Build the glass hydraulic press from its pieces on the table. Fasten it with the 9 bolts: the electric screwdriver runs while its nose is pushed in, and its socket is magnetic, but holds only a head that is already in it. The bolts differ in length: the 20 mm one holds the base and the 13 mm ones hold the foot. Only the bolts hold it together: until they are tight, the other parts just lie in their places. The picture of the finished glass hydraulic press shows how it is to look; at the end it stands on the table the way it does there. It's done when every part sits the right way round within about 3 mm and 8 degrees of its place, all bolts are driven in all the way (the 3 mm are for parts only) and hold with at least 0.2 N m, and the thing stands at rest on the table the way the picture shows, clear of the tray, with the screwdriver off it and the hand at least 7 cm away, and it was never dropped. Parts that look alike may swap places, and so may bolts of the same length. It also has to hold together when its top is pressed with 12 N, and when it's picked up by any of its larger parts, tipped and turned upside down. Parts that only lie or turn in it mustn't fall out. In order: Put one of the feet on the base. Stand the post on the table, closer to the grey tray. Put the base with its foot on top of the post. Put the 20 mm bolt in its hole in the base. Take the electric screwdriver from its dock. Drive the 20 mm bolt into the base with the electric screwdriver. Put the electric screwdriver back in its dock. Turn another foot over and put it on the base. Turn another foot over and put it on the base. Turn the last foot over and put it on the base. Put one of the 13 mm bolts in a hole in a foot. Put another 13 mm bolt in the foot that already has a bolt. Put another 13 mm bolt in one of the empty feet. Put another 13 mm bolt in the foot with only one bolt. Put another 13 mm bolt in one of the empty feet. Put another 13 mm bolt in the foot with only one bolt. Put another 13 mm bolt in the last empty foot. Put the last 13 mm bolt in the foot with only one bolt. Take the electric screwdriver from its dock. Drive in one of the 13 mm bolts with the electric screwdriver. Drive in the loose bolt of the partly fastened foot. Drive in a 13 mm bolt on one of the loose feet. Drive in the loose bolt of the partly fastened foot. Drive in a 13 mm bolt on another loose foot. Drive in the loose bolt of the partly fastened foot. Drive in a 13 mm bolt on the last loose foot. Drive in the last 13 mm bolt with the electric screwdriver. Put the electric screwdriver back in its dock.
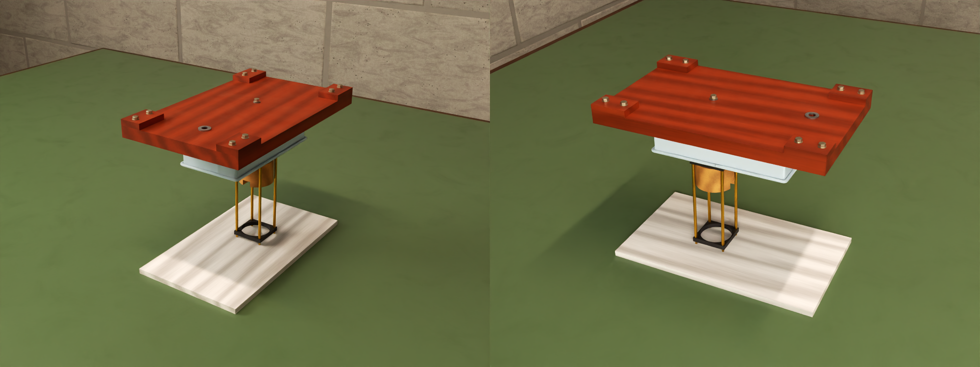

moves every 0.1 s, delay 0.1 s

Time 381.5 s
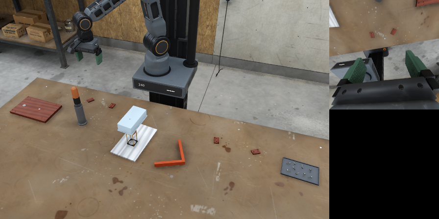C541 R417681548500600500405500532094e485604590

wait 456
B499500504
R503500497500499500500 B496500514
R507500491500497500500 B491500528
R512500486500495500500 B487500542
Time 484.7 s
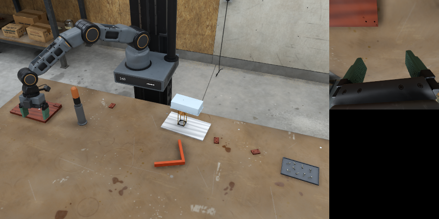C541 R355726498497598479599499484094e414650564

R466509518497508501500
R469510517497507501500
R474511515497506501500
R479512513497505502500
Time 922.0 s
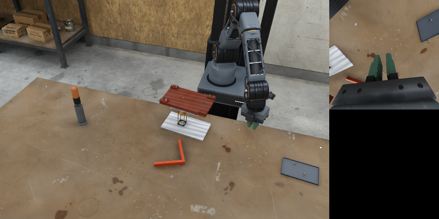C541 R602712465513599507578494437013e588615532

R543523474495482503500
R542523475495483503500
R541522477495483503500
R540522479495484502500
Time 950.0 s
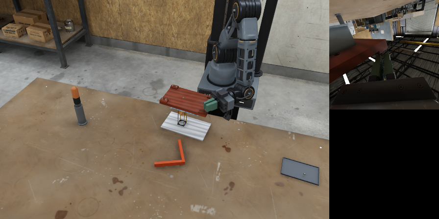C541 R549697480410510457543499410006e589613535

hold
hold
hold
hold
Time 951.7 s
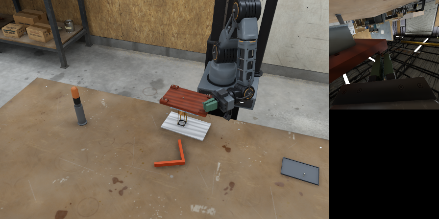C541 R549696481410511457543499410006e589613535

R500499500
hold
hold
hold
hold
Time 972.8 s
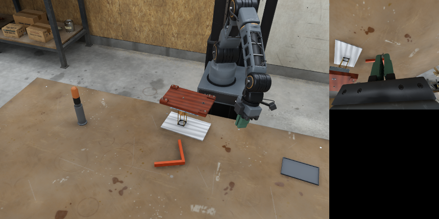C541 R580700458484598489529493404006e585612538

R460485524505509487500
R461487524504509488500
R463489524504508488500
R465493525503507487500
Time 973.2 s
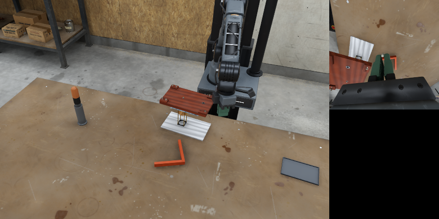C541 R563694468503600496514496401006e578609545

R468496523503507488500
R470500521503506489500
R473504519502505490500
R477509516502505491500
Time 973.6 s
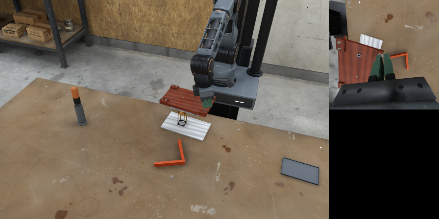C541 R549692478520598499504498400006e572608548

R483512512501504493500
R491515506
R498515502
R500512501
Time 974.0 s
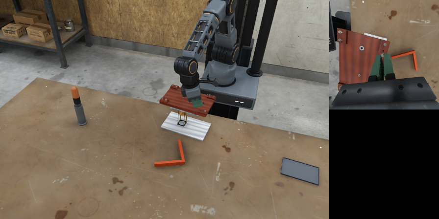C541 R542697483530595498498499400006e567610547

R500508500
hold
R500501500
hold
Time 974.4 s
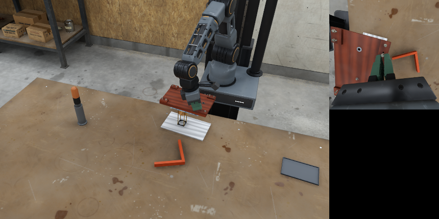C541 R542700483530595499498499400006e566610546

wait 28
R500503500
R500505500
R500506500
R500505500
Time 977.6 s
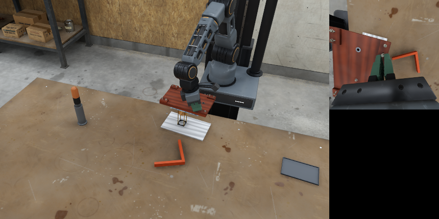C541 R542702483530595499498499400006e566611545

hold
hold
hold
hold
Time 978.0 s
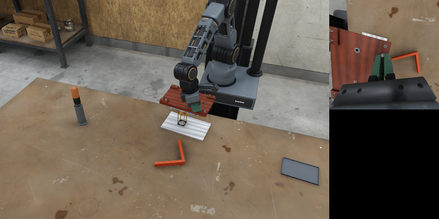C541 R542703483530595499498499400006e566611545

hold
R500502500
R500503500500500500514
R501503500500500500504
hold
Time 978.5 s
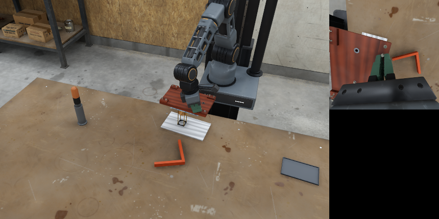C541 R542703483530595499498499400008e566611544

R500500500
hold
hold
hold
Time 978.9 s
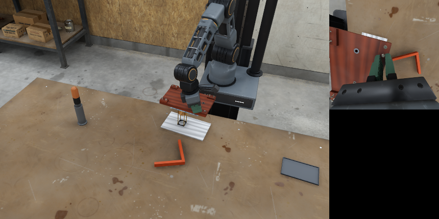C541 R542704483530595499498499400010e566611544

hold
hold
hold
hold
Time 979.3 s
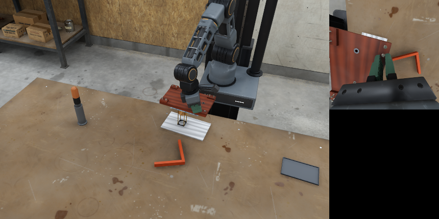C541 R542704483530595499498499400010e566611544

hold
hold
hold
hold
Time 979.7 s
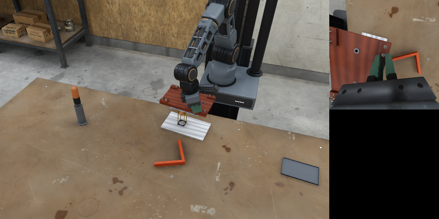C541 R542704483530595499498499400010e566611544

hold
hold
hold
hold
hold
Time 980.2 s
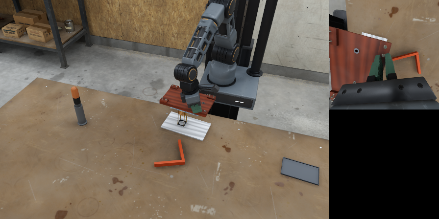C541 R542704483530595499498499400010e566611544

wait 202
R500497500
R500494500
R500490500
R499488500
R495488500499503499500
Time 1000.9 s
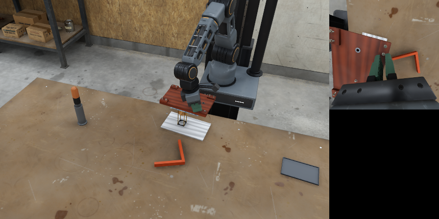C541 R542701483530595499498499400010e566611545

R489489499497507499540
R484491499496510498540
R480493499496511498540
R476496499495513498540
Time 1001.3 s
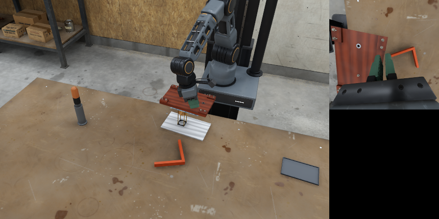C541 R538697483531595492489496401012e566610548

R474497499495514498533
R472497500494515497500
R470498500494516497500
R469499502494517498500
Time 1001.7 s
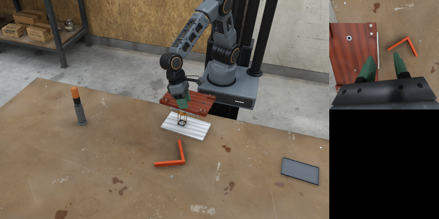C541 R527695483532592479470489405048e562610549

R468499503494517498500
R467498503494517498500
R465498504493518498500
R465498505493518498500
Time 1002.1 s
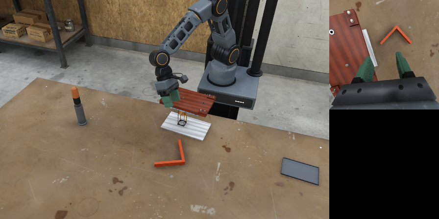C541 R513694484528589463447483417054e557611551

R466498507494518497500
R466498508494518497500
R465498509493518498500
R465498510493518498500
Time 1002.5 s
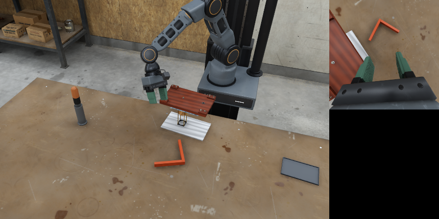C541 R499693486520584449426478436054e552613553

R466498511493517498500
R467497512493517498500
R467498514493518498500
R466498516494518498500
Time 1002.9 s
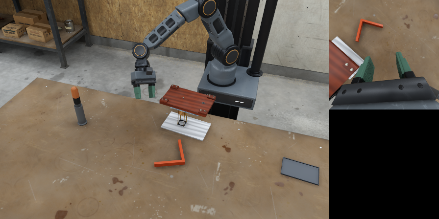C541 R484692491507577437412476460054e548614556

R466498517494517498500
R467498517493517498500
R468498517493518498500
R469498518493518498500
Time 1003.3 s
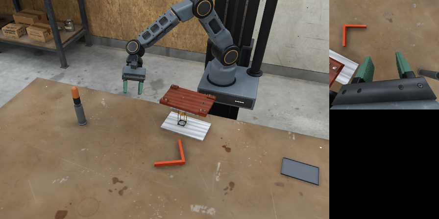C541 R470692498493570429404476486054e543616559

R469498519493517498500
R470498520493517498500
R470498520493518498500
R471499520493517499500
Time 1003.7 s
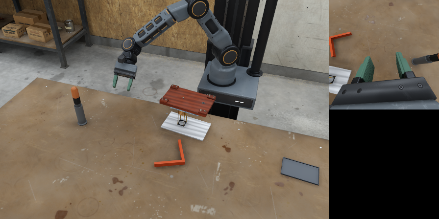C541 R456691506476563426403480514054e540618562

R471500520493517499500
R471500519493517498500
R471500518493516498500
R471502518493516498500
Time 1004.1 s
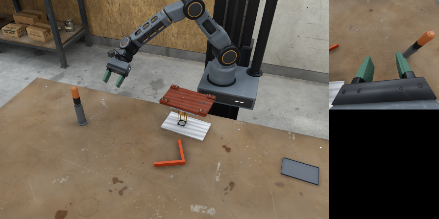C541 R444690515459557428409485540054e536620564

R472503516493516498500
R473503513494515499500
R472504511495514499500
R471506508495513498500
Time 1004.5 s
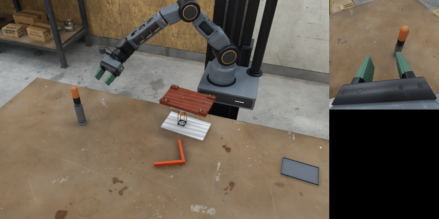C541 R432691521445551434421492560054e532624565

R471507503495511499500
R472509498496509499500
R473511493497507499500
R474514486
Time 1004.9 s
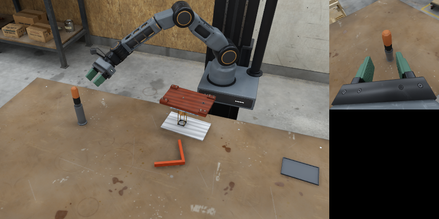C541 R419695523436548440431499573054e525630564

R475517480
R477517479
R479516480
R483512484
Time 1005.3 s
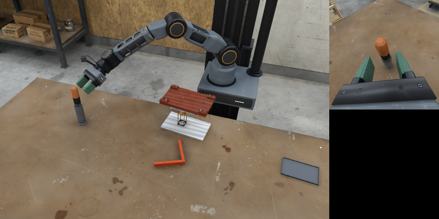C541 R409701516434548442434500575054e517643560

R488508488
R495503494
R499500498
hold
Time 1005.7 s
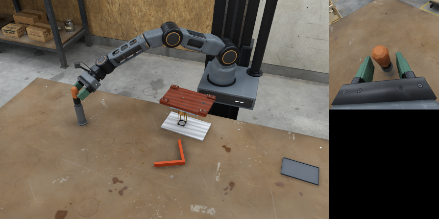C541 R403705512434548442434500575054e513651558

hold
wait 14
R498501499
R495504495
R493506493
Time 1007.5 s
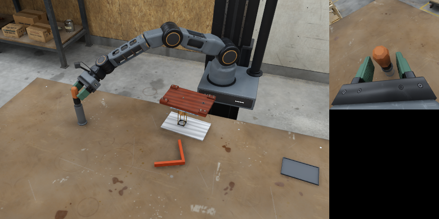C541 R403705511434547442434500575054e513651558

R492505493
R494504494
R496504496
R497502497
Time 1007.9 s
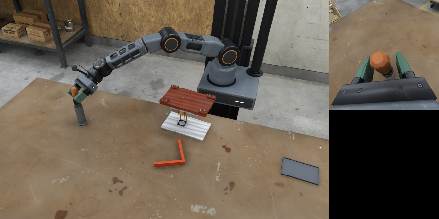C541 R400707509434548442434500575054e511657556

hold
hold
hold
R500499500500501500460
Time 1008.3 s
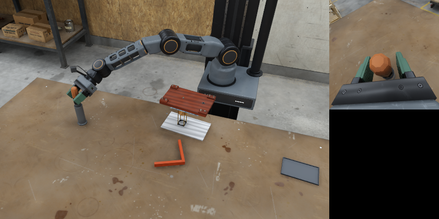C541 R399708508434548442434500575054e511659556

R500500500500501500460
R500500500500500500460
hold
R500500500500500500460
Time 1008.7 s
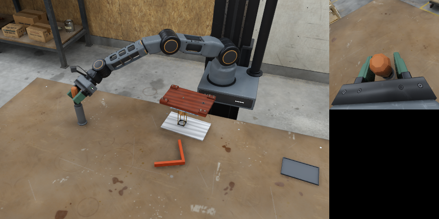C541 R399708508434548442434500575040e511659556

R501500500500500500464
hold
R500500500
hold
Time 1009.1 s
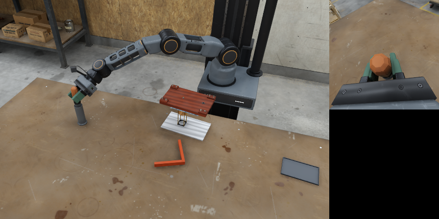C541 R399708508434547442434500575029e511659556

hold
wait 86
R500497500
R500493500
R500484500
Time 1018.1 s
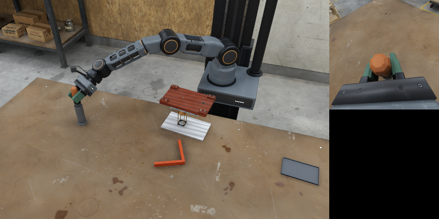C541 R399708508434548442434500575029e511659556

R500475500
R500468500
R500464500
R500461500
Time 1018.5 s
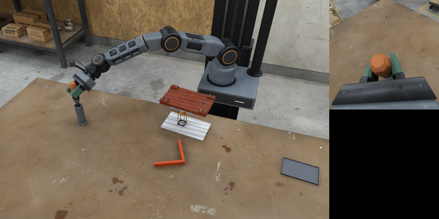C541 R399699508434548442434500575029e512655556

R500461500
R500463500
R501466500
R505469498500499500500
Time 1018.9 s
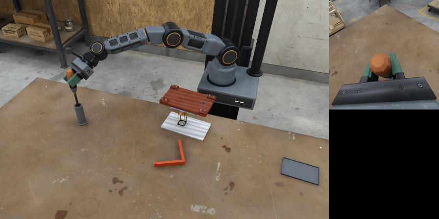C541 R399683508434548442434500575029e514650556

R511469497500498500500
R518471495500497500500
R523472494500496500500
R529475494500495500500
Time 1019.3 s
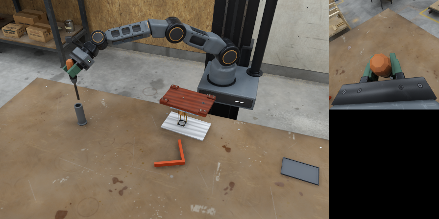C541 R403670507435548440432500574029e518643557

R533476494500494500500
R537478494500493500500
R541480493500493500500
R546483494500493500500
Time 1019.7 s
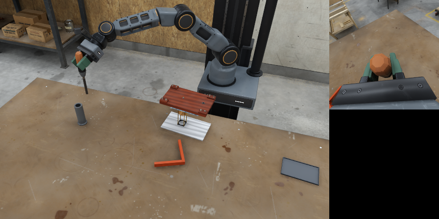C541 R417660504440547435426500568029e528629558

R549485494500493500500
R550487494500492500500
R551489494501492499500
R553491495501492499500
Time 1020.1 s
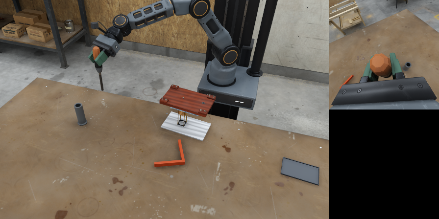C541 R437654501447547429420500560029e543616561

R555493496500492500500
R555495497500492500500
R555496497500492500500
R554499497500492499500
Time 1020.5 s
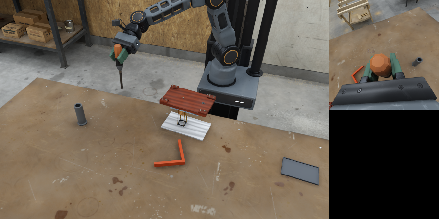C541 R460651500455547424414500551029e560607565

R553502498500492499500
R550503498500492500500
R547503498500493500500
R542505499500494500500
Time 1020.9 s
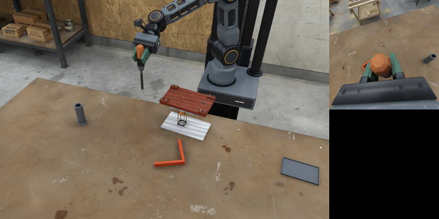C541 R482651499464547420409500541029e576604570

R538508500501494500500
R531510500501495499500
R524512500501496499500
R514514500
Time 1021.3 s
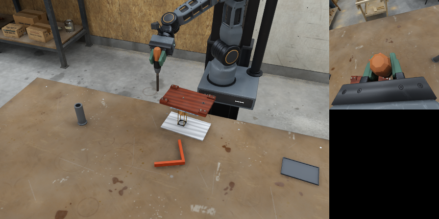C541 R499654498470548417406500534029e586603574

R506515500
R500512500
R500509501
R500505501
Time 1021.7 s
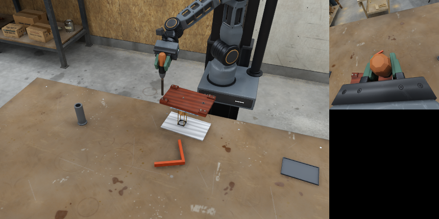C541 R502660498472548417405500532029e586603574

hold
hold
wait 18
R500501500
R500504499
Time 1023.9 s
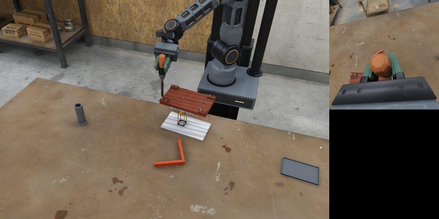C541 R502661499472548417405500532029e586603574

R500507499
R500508500
R500507501
R500506500
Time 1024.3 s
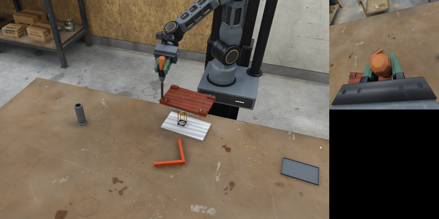C541 R502664498472548417405500532029e585603574

hold
hold
R500502500
hold
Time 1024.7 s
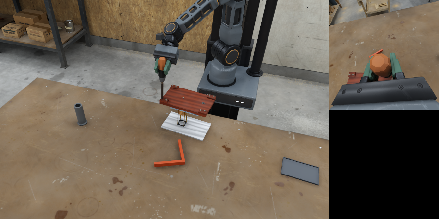C541 R502664498472548417405500532029e584603573

R500503500
hold
R500504500
hold
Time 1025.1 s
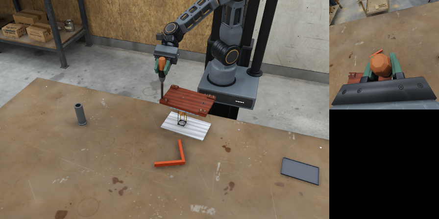C541 R502665498472548417405500532029e584603573

hold
hold
hold
hold
